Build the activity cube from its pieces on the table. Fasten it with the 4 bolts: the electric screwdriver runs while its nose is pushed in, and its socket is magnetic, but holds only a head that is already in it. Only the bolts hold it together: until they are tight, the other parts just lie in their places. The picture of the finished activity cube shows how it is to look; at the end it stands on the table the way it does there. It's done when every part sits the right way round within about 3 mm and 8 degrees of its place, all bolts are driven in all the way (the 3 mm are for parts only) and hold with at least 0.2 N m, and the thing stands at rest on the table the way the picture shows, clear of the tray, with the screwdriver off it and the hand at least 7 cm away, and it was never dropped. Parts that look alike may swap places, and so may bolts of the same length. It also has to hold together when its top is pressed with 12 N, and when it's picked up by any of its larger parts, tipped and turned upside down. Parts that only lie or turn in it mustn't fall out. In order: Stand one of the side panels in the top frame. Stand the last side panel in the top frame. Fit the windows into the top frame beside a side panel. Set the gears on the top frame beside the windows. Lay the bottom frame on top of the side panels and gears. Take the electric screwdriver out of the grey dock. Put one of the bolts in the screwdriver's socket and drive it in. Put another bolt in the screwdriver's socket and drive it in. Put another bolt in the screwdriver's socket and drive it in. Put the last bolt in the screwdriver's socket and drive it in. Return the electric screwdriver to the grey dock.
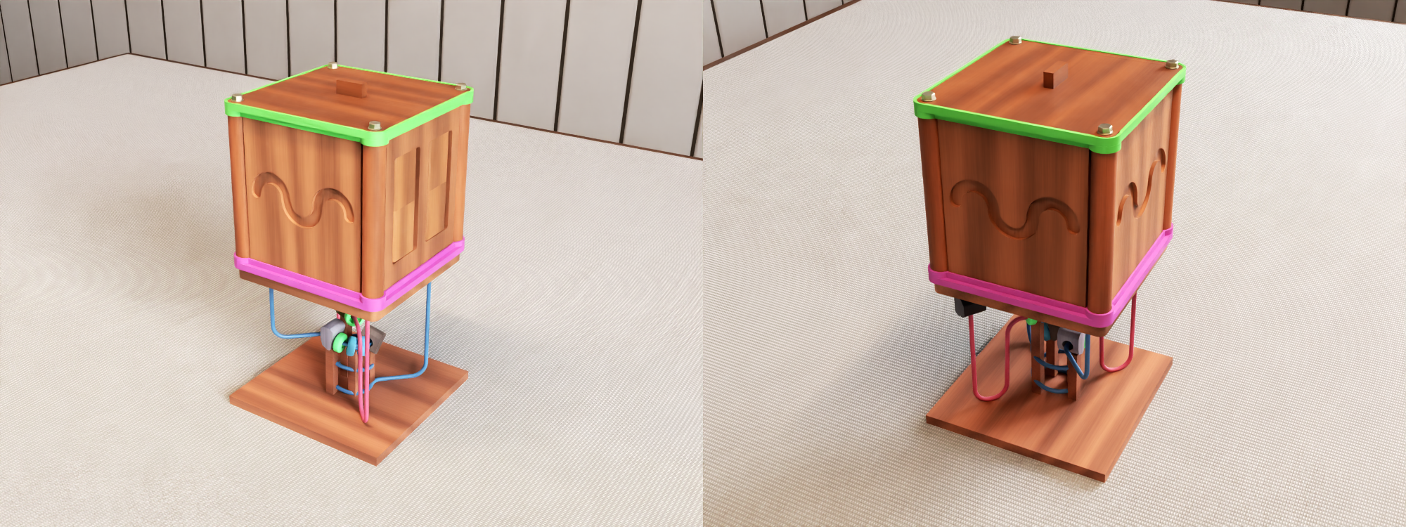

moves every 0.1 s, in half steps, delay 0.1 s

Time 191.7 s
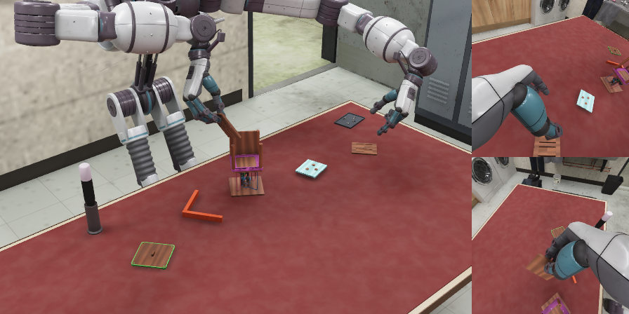C531 R482700655553584490429538441000t522548653i534568654m510568654e370624642 L620748734436574518494472596056t521494653i521390655m508446593e588678836

R474572583525528511500 L519540543481516491500
R478570580525528511500 L520538542481518491500
R483570579525528511500e550526491 L521538539483518490500
R487574578524528510500 L518542539483518490500
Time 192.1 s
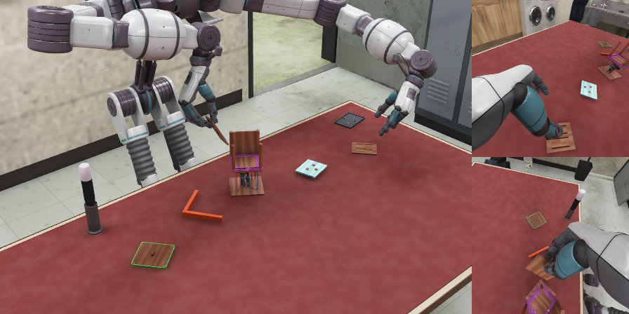C531 R476713672546589494416540463000t522548653i534568654m510568654e379628639 L626754742443581514504486599056t521494653i521390655m508446593e587681840

R495576575524528510500 L517542537481518491500
R502582568521524509500 L513552535485514493500
R516568550516516506500e555538495 L515546524492508496500
R522552531510510503500 L512538516498504497500
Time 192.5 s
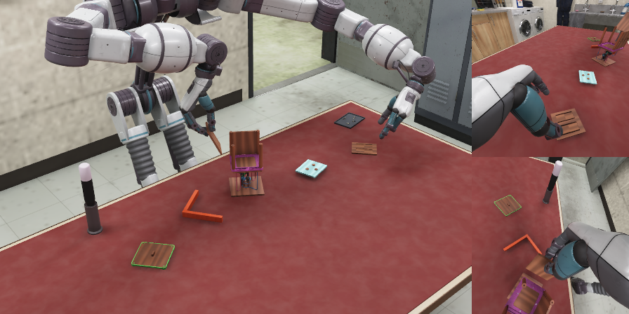C531 R474729687539592499409538486000t522548653i534568654m510568654e390637638 L629763750450586510516498599056t521494653i521390655m508446593e585685840

R520534518506504501500 L504530509e501508492
R515516507 L502512503
hold
R501504502
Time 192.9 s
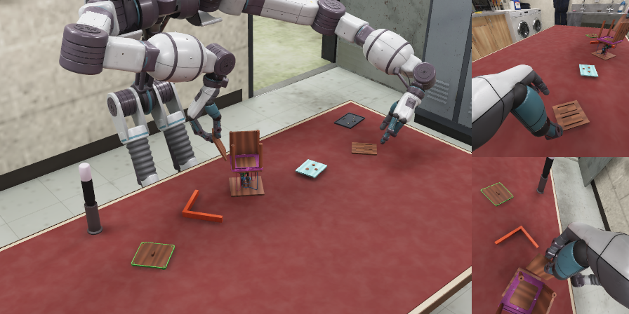C531 R478737692538593502408538492000t522548653i534568654m510568654e398641637 L631770752451587509517499598056t521494653i521390655m508446593e585688839

hold
hold
Rt503524491
hold
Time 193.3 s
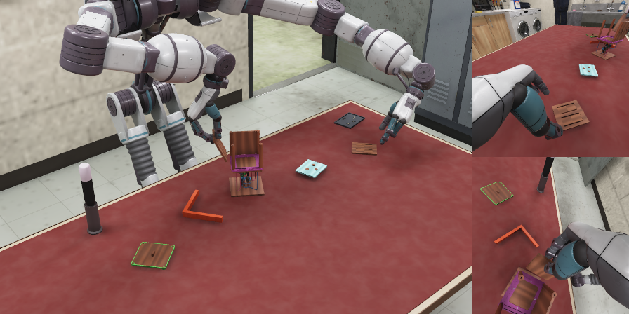C531 R478737692538593502408538492000t522548653i534568654m510568654e398641637 L631770752451587509518499598056t521494653i521390655m508446593e585687839

L500500500
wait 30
Rt504524491
hold
hold
hold
hold
hold
hold
hold
hold
hold
hold
hold
hold
hold
hold
hold
hold
hold
hold
hold
hold
hold
hold
hold
hold
hold
hold
hold
hold
Ri498489496
hold
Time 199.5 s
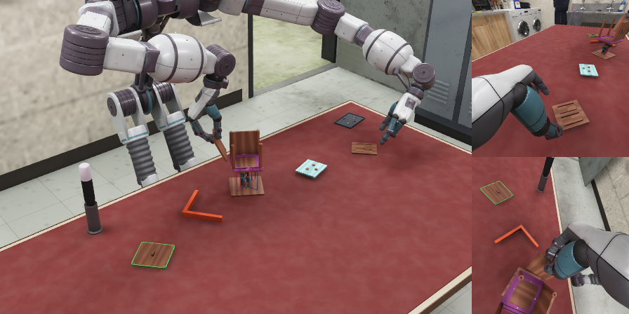C531 R478737692538593502408538492000t522548653i534568654m510568654e398641637 L631770752451587509518499598056t521494653i521390655m508446593e585688839

hold
Rt503523491
hold
hold
hold
hold
hold
hold
hold
hold
hold
hold
hold
hold
hold
hold
hold
hold
Rm498488494
hold
hold
hold
Ri497488495
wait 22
Rt503523491
hold
hold
hold
hold
hold
hold
hold
hold
hold
hold
hold
hold
hold
hold
hold
hold
hold
hold
hold
hold
Rt502523491m498489495
hold
hold
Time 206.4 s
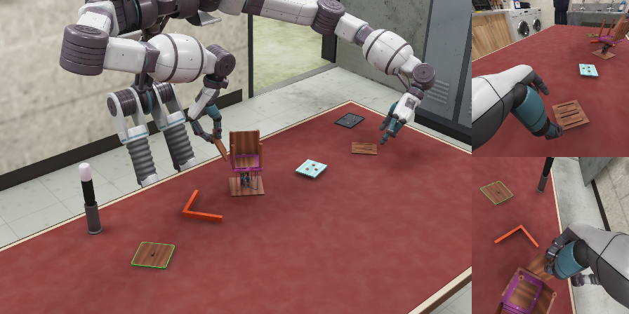C531 R478737692538593502408538492000t522548653i533569654m509568654e398641637 L631770752451587509518499598056t521494653i521390655m508446593e585688839

Rt503523491
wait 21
R503500500
R507500500501498502500
R510498500t502523491
R511498502498498501500
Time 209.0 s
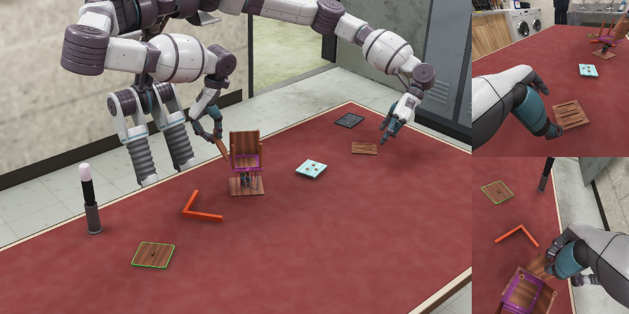C531 R479737692537593503408537491000t522548653i533569654m508568654e399641637 L631770752451587509518499598056t521494653i521390655m508446593e585688839

R510498503498496501500
R510498503
R507502503
R506508501
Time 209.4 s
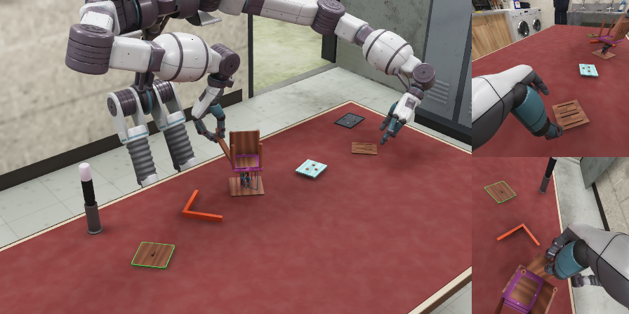C531 R481736692537593503408537489000t521548653i533569654m508568654e402641638 L631770752451587509518499598056t521494653i521390655m508446593e585688839

R504510499
R504508499
R504508502
R504510502
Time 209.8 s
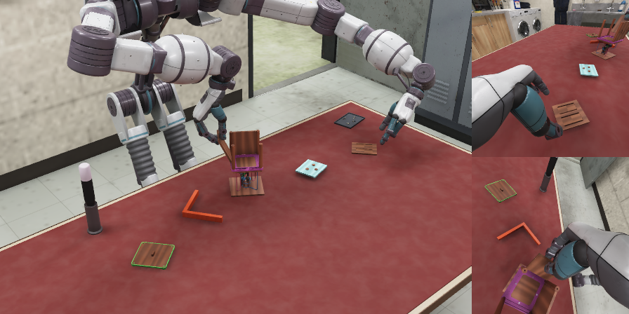C531 R482739693537593503408537489000t521548653i533569654m508568654e403642638 L631770752451587509518499598056t521494653i521390655m508446593e585688839

R503510500
R504508499
R504508499
R504508499m500489495
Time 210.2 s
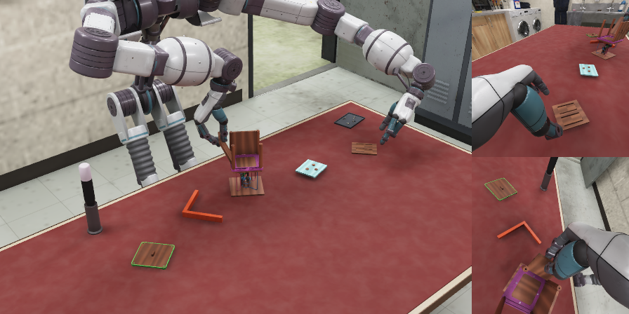C531 R483740693537593503408537489000t521548653i533569654m508568654e404643638 L631770752451587509518499598056t521494653i521390655m508446593e585688839

R503508500
R503508500
R503508500i498488495
R503506500
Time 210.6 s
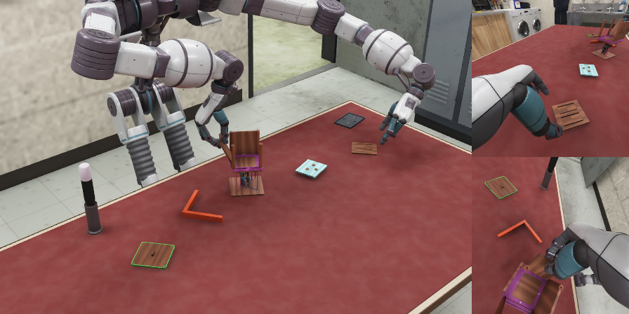C531 R484742693537593503408537489000t521548653i533568654m509568654e405644638 L631770752451587509518499598056t521494653i521390655m508446593e585688839

hold
R502502499
R502502499
hold
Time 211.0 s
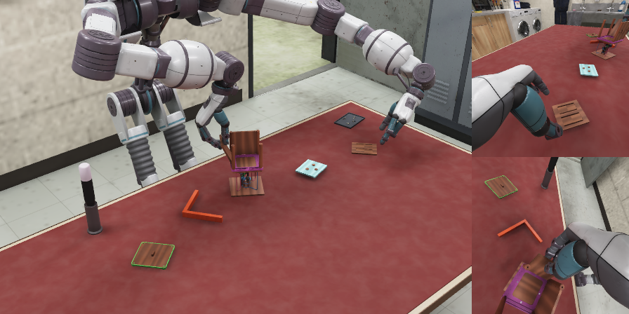C531 R484743693537593503408537489000t522548653i534568654m509568654e406645638 L631770752451587509518499598056t521494653i521390655m508446593e585688839

R501502502m499488494
R503504500
hold
R500500500
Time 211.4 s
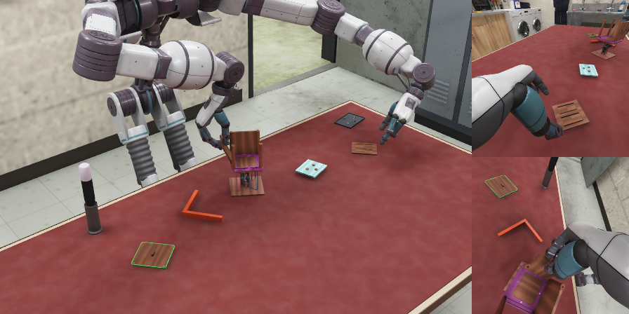C531 R485743693537593503408537489000t522548653i534568654m509568654e406645638 L631770752451587509518499598056t521494653i521390655m508446593e585688839

hold
hold
hold
Rt503523491
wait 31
R499500498
R496502498501502502500
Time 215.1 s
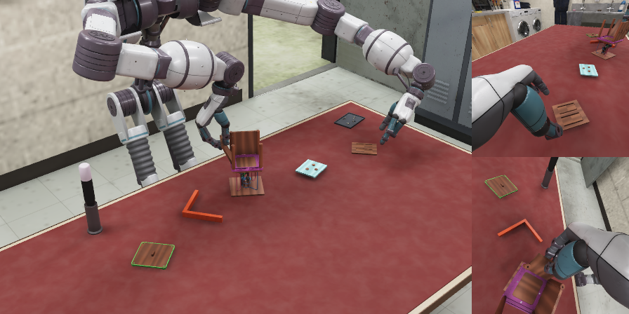C531 R484743693537593503408537489000t522548653i534568654m509568654e406645638 L631770752451587509518499598056t521494653i521390655m508446593e585688839

R494502499
R494502499t503523491
R500500500501502504500
R506498501500502510500
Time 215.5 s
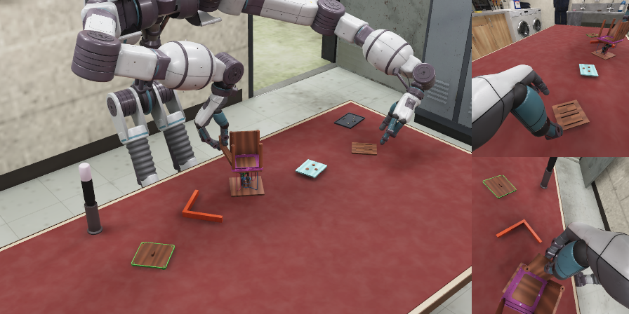C531 R483744693536593503407536491000t522548653i534568654m509568654e405645637 L631770752451587509518499598056t521494653i521390655m508446593e585688839

R511496502498500514500
R517496503497498520500
R518496502496500522500
R521496502498500524500
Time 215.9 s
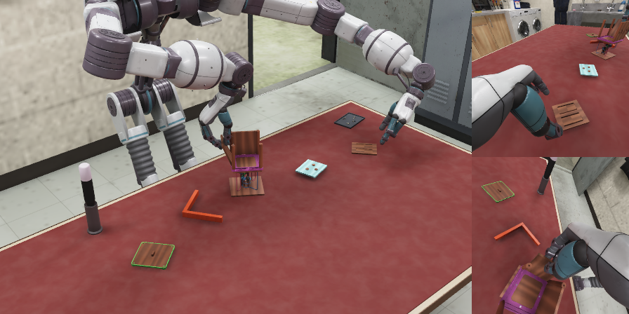C531 R486743693525597502404525490000t522548653i534568654m509568654e413645639 L631770752451587509518499598056t521494653i521390655m508446593e585688839

R521498502498500524500
R521500502498500524500
R521500502498500524500
R521500502498500521500
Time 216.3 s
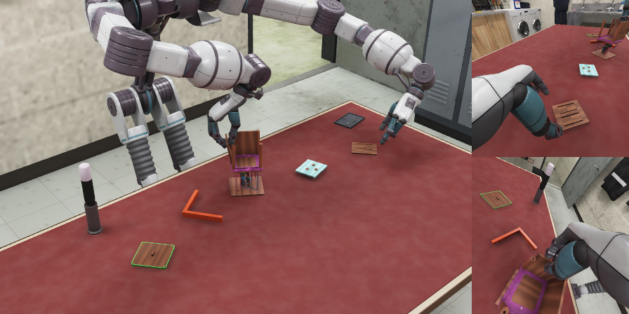C531 R489742693508600501401508490000t522548653i534568654m509568654e426644642 L631770752451587509518499598056t521494653i521390655m508446593e585688839

R521502502497500520500
R518504502497500517500
R513504501498500511500
hold
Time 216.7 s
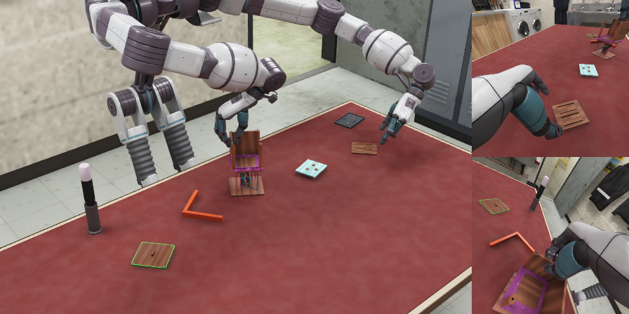C531 R493742693494600500401494490000t522548653i534568654m509568654e437646647 L631770752451587509518499598056t521494653i521390655m508446593e585688839

hold
hold
hold
hold
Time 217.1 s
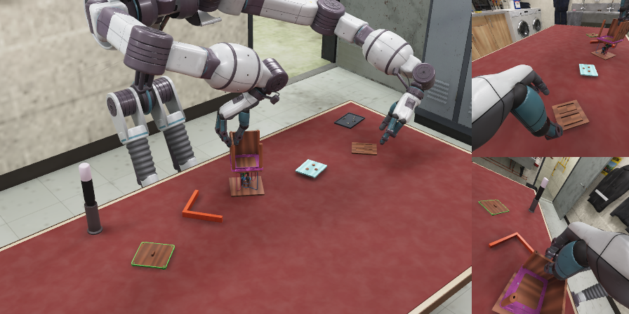C531 R493742693493600499401493490000t522548653i534568654m509568654e439646647 L631770752451587509518499598056t521494653i521390655m508446593e585688839

hold
hold
Rt504523491
hold
hold
Rm498488494
hold
hold
hold
hold
hold
hold
hold
hold
hold
hold
Rt503523491
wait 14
R500502500t502517494i498490496m500491496
Rt501506498i499497499m500497499
Rt500499500i500501500m499500500
